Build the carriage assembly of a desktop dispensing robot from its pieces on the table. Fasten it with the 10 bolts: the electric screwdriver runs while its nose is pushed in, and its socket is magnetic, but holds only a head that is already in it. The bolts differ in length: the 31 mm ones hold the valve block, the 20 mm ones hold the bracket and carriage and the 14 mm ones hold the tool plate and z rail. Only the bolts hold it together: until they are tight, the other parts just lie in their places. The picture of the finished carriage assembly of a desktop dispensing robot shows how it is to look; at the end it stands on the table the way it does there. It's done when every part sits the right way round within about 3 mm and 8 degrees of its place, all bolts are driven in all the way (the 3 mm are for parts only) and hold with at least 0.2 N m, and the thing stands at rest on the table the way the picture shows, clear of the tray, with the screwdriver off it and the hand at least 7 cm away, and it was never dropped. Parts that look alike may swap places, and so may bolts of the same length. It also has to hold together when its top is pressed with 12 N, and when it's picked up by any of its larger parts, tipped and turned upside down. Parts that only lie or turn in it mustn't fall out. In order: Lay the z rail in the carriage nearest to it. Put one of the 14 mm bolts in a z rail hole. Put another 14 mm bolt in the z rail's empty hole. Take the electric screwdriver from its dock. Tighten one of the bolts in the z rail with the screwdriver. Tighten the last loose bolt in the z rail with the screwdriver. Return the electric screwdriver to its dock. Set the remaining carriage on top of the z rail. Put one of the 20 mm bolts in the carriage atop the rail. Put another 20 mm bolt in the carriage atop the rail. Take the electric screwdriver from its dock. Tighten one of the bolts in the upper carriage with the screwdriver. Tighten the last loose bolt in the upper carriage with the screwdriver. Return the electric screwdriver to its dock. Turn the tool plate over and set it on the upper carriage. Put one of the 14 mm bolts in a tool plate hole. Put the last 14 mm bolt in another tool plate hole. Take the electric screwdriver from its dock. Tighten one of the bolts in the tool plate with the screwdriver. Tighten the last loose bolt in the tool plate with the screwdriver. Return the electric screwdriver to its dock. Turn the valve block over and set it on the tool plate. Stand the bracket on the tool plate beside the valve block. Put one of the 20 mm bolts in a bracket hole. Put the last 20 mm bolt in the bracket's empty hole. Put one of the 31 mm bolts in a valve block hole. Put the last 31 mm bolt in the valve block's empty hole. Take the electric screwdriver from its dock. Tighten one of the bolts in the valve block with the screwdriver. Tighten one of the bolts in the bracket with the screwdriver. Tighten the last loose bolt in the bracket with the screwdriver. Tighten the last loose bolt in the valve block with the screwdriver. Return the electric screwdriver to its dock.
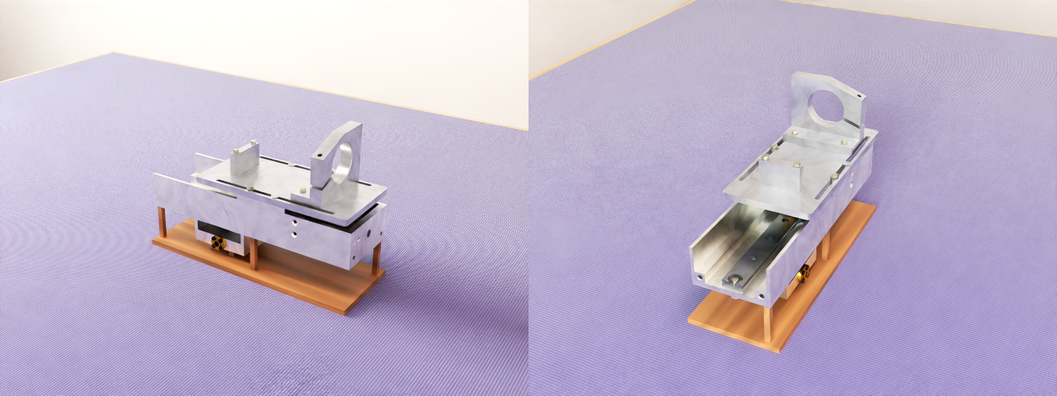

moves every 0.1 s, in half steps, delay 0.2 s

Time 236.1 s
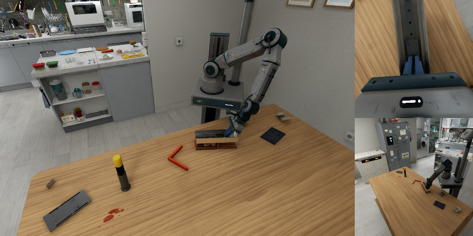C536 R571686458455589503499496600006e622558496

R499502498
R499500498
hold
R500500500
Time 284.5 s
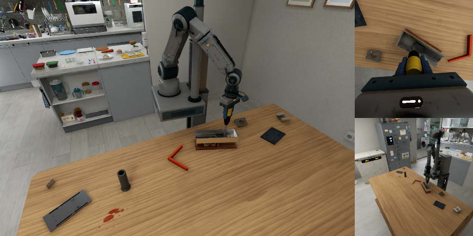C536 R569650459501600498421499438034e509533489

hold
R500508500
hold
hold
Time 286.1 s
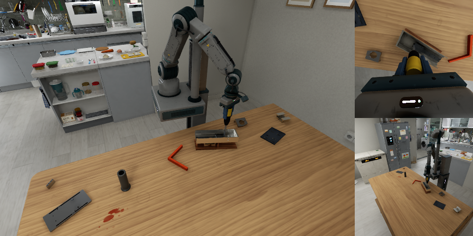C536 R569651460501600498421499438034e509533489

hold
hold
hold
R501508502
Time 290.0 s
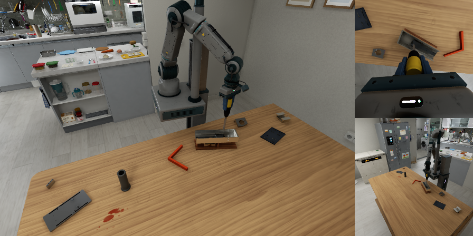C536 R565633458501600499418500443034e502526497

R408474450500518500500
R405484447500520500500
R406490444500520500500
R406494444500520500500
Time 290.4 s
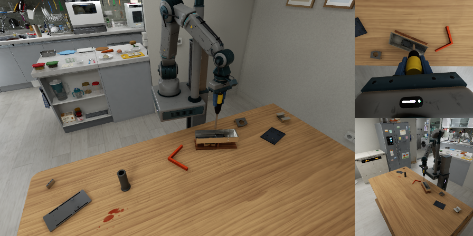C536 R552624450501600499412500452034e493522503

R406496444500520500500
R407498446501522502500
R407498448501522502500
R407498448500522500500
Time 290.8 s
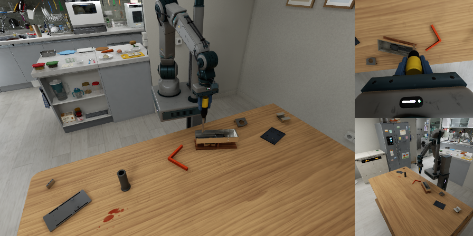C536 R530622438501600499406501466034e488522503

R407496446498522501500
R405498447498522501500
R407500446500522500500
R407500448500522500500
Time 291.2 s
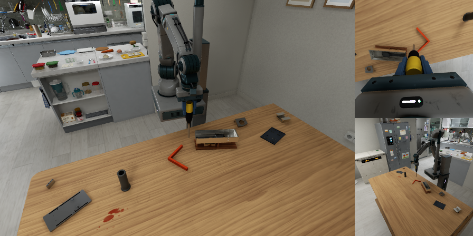C536 R511622427501600499402501482034e482523500

R405496449500522500500
R407496448500522500500
R409496446500522500500
R410498443500520500500
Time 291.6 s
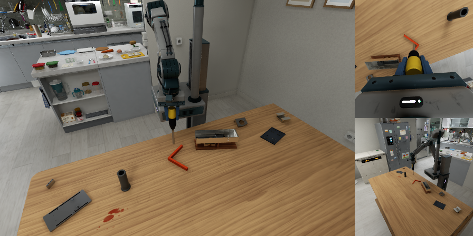C536 R492622416501600499400501497034e476526495

R408496444498520501500
R407498446498520501500
R403500447500518500500
R403502447500518500500
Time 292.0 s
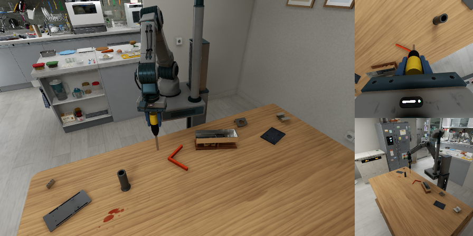C536 R473622405501600499401501512034e470531487

R402504450500518500500
R408506450498516501500
R414510451499514502500
R426518458499512502500
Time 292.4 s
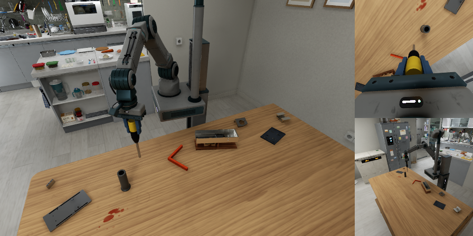C536 R456622395501600499403501523034e462540478

R442524468500508500500
R464526483500504500500
R483522492500502500500
hold
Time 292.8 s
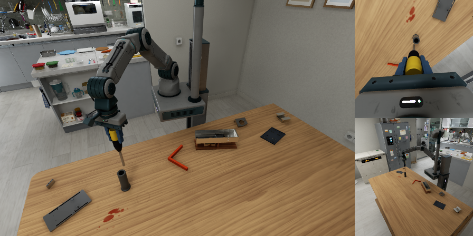C536 R439625386500600499405501533034e456550470

hold
hold
R501498502
hold
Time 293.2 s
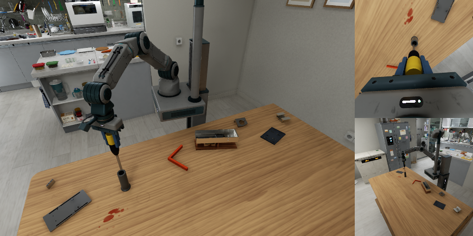C536 R436629384500600499406501534034e454553468

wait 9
R500500500
R496510501
R492522500
R492528500
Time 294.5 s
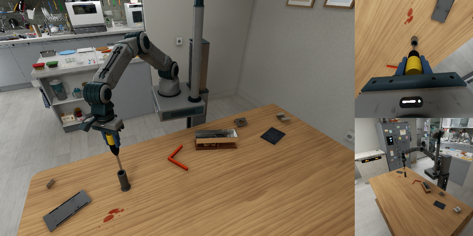C536 R436630384500600499406501534034e454553468

R494530500
R499534498
R501542498
R504550499
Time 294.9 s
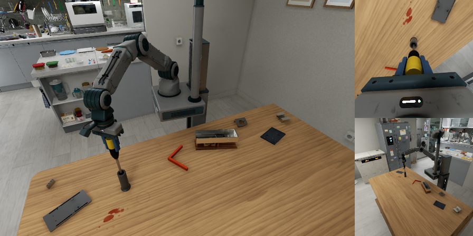C536 R434636384500600499406501534034e453555467

R502554501
R502552501
R502548501
R501542502
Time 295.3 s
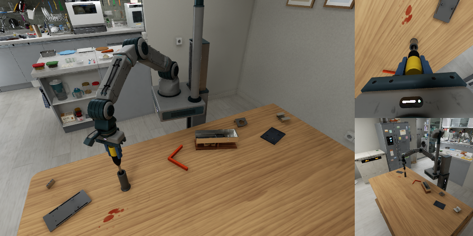C536 R435645384500600499406501534034e453558465

R498534501
R498528501
R498522501
R500510500
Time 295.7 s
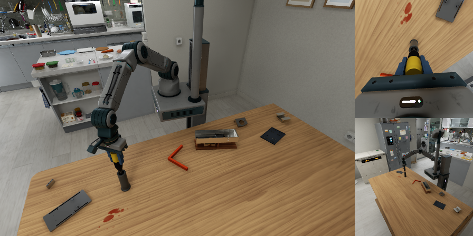C536 R435655384500600499406501534034e452561463

hold
hold
hold
hold
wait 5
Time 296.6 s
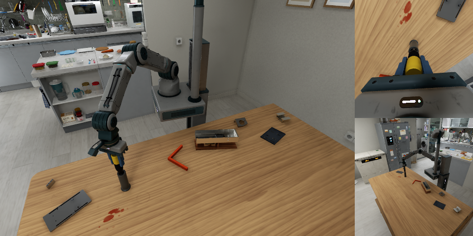C536 R434657384500600499406501534034e451563462

R501500502
R503506503
R503510503
R503510503
R501508504
R501506504
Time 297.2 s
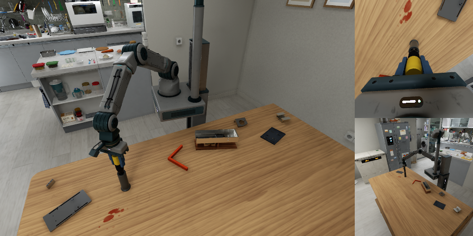C536 R435659384500600499406501534034e451563462

R501504502
R501506502
R499508502
R499508502
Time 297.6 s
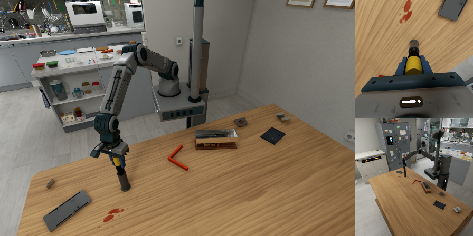C536 R435661384500600499406501534034e451563462

R499508502
hold
hold
hold
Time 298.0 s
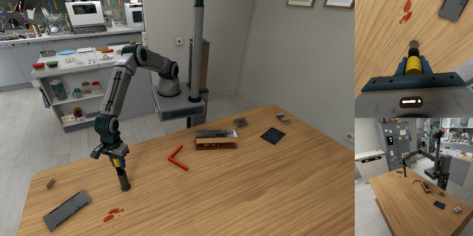C536 R435662384500600498406501534034e451564462

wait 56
R499500504502500499518
R499502504
hold
R501494502
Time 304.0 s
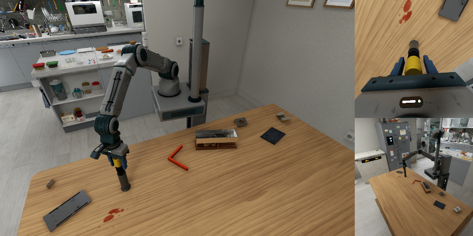C536 R435662384500600498406501534052e451564461

R501484502
R501468502
R500454500
R500438500
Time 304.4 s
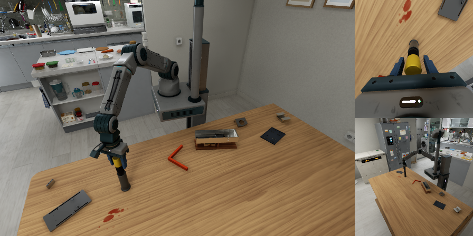C536 R435661385501600499406501534052e451564462

R501428502
R502426501
R504432501
R502448501
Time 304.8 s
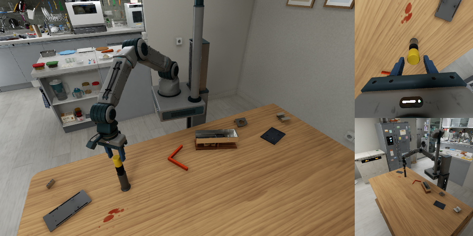C536 R435648385500600499406501534052e452559465

R500464500
R498480501
hold
hold
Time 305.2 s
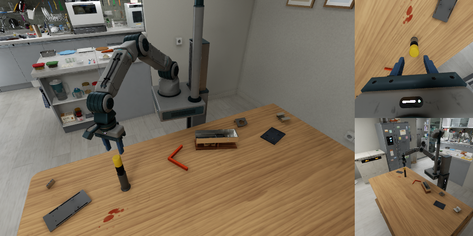C536 R435638385501600499406501534052e453555467

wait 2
R500500500
R502500499 B498500503
R511500495 B492500511
R528500490498496501500 B484500524
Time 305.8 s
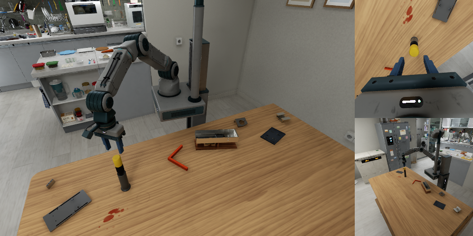C536 R435638385501600499406501534052e453554467

R555498481499490502500 B475499539
R571498479501488502500 B467498552
R575498480500488500500 B460498562
R565498487500490500500 B454497568
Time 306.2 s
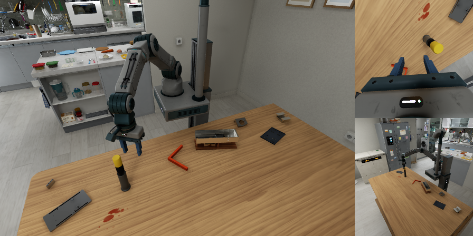C536 R461638380500600498403501523052e465555465

R552498492500492500500 B450497574
R545500496500492500500 B447496580
R537500498500494500500 B445496582
R525498501500496500500 B445496583
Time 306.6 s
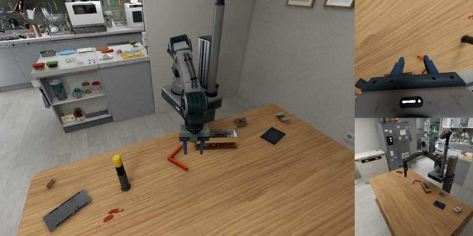C536 R524638382501600499400501496052e503556465

R511498503 B446496579
R496498501 B449496576
R481500499498502501500 B453497568
R467498494498504501500 B459497560
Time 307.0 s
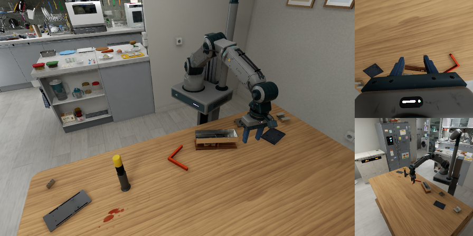C536 R586638401501600500404501471052e545557476

R453500488499508498500 B466498549
R448500483501510498500 B474498538
R438500477502510499500 B482499524
R433500475500510500500 B491499512
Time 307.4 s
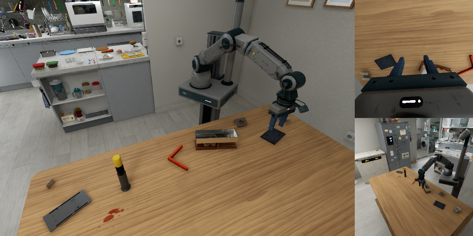C536 R617638421501600499409501458052e569556491

R431500475500512500500
R440500479500510500500
R461500486500506500500
R484500496
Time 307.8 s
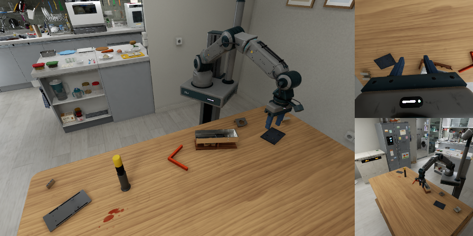C536 R610638421501600499407501463052e570555495

R496500501500502500500
hold
hold
R500498500
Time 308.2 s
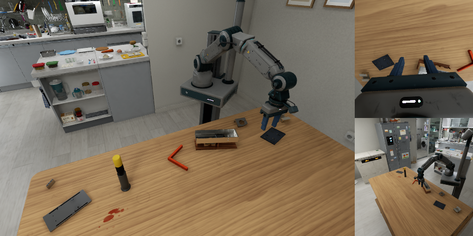C536 R607638420501600499406501465052e567554494

R498500499
R498500499
R500500500 B500500500
hold
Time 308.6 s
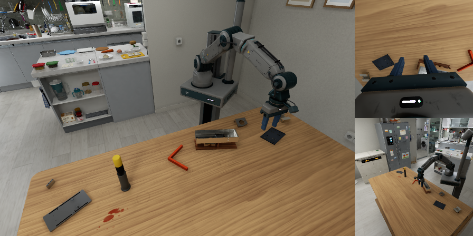C536 R607638420501600499406501465052e567554494

hold
hold
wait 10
R501494502
R503484503
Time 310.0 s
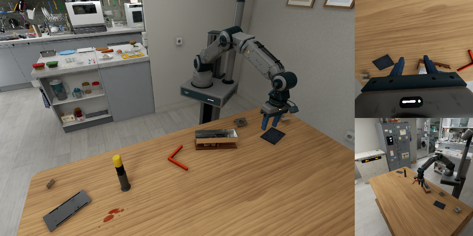C536 R607638420501600499406501465052e567554494

R511478511499504498500
R525484533501512496500
R539500554503518495540
R552516571502526493540
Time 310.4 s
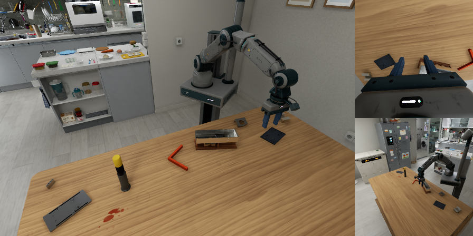C536 R609635421502600499406501467052e568553495

R559528579504530491540
R565536586505534488518
R565538586505536488500
R562540585507540488500
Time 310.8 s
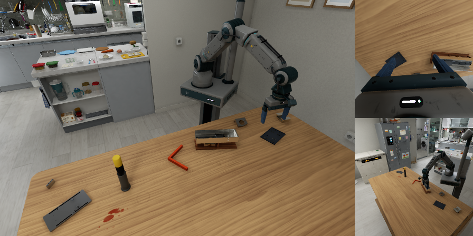C536 R620639436507600500401507485109e570547502

R562538583509540487500
R561540581509540487500
R565542580511542489500
R565542580513542488500
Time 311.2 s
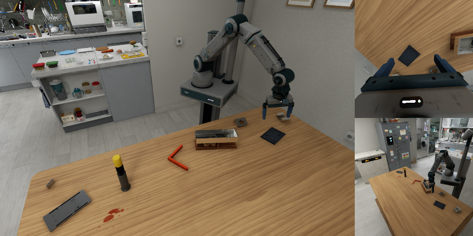C536 R631646451515599502402515510109e575543508

R564542578513542488500
R558540578513544488500
R558540578515544488500
R560540575515542488500
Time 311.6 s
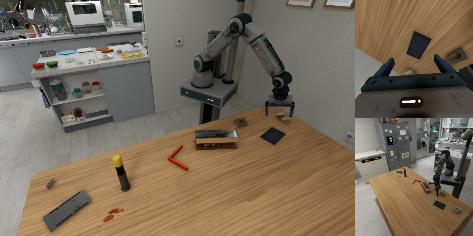C536 R647655468525597504412521543109e581542512

R561540573517540487500
R562538575518540489500
R562538576518540489500
R563538580518538489500
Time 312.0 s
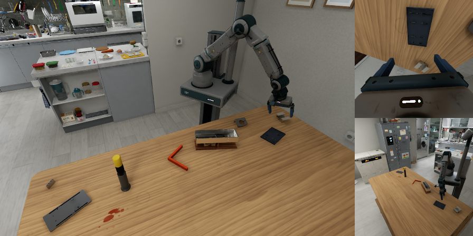C536 R659664483535594506431521570109e587544514

R563540578520536488500
R563538578520534490500
R564538576518532491500
R564542578516530491500
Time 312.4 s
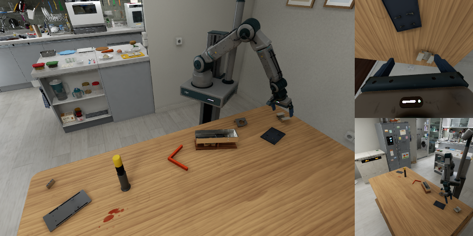C536 R670671497542590508451515586109e594549514

R560546571517526493500
R552548561515520494500
R540546547511516495500
R520542528505510497500
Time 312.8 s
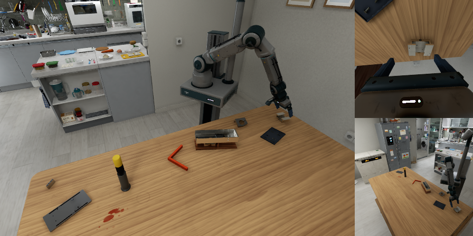C536 R685681514549586510473504596109e602558513

R507530511
R500514500501502498500
hold
R498500501500500500500
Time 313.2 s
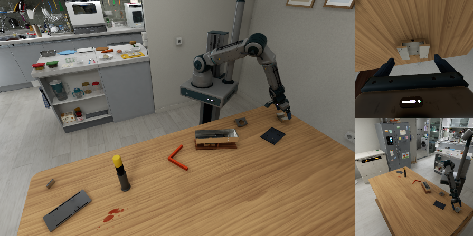C536 R689688519551585510479501598109e606567509

hold
hold
hold
hold
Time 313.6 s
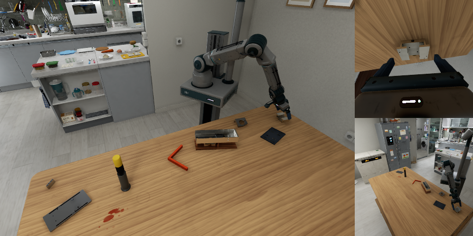C536 R689689519552585510480501598109e605568508

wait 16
R502504499502500499500
R502510501502498499500
R502518501502498499500
R503524503502498499500
R502522501502498499500
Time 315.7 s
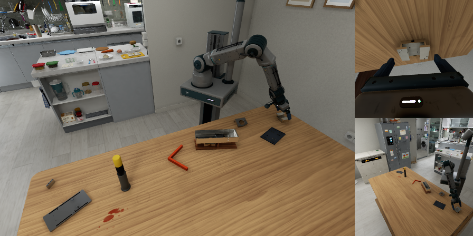C536 R689689519552585511479500598109e606569507

R501516502
R500508500
R500504500
R502502499
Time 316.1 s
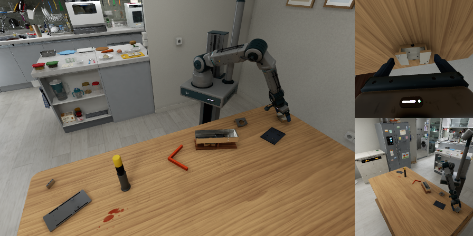C536 R690694519552585512478499598109e606573505

R500502500
hold
R498500501500500500460
R500498500500500500460
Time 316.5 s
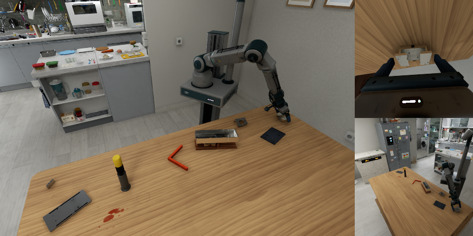C536 R690694519552585512478499598109e606574505

R500498500500500500460
R500498500500500500490
R500498500500500500490
R500498500500500500490
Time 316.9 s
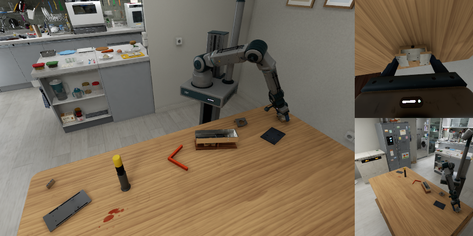C536 R690695519552585512478499598084e607574505

hold
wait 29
R498496501
R498484501
R498466499498498501500
